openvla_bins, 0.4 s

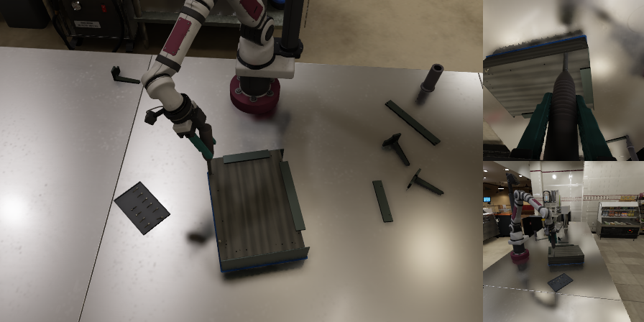R -82 -34 1090, 40 55 73, 15 -83 54, 32. Camera 1108, 0 -54 -84

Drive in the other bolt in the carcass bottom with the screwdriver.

125 128 100 128 132 139 0
